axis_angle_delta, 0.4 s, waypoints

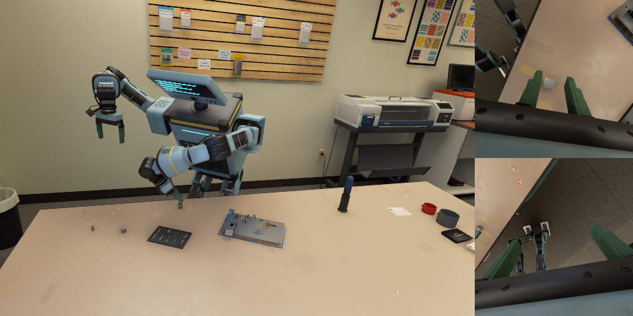R 415 -312 292, 0 0 -100, 0 -100 0, 110. L 394 33 62, -42 45 -79, 72 69 1, 36. Base. Camera 1358 619 731, -88 -29 -38, -34 94 7

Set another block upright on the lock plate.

right position: 0.0 0.1 0.0
left position: 0.2 -0.7 -1.2; rotation: 0.00 0.45 0.89 1.1
base: 0.0 0.0 0.0
